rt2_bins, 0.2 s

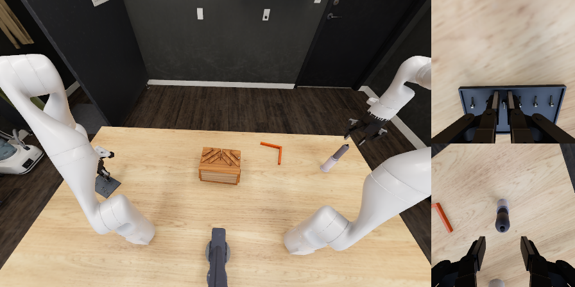R 439 -593 1029, 0 1 -100, -50 -87 0, 50. L 308 619 789, -6 3 -100, -43 -90 0, 10. Camera -84 4 1581, 64 4 -77, 6 -100 0

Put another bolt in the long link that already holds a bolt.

0 128 128 128 128 128 128 106 128 128 128 128 128 128 239
